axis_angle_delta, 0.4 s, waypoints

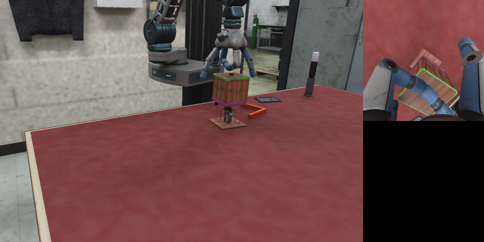R 233 482 971, 0 0 -100, -50 -87 0, 0, tips 0 -6 126, 97 0 156, 0 6 126, -97 0 156. Base. Camera 1063 1078 1169, -66 -66 -36, -71 70 2

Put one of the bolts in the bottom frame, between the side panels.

position: -1.4 -0.8 0.2; rotation: -0.01 0.00 1.00 2.6; thumb: 0.0 0.1 -0.1; index: 0.0 0.0 0.0; middle: 0.0 -0.1 -0.1; ring: 0.0 0.0 -0.1
base: 0.0 0.0 0.0
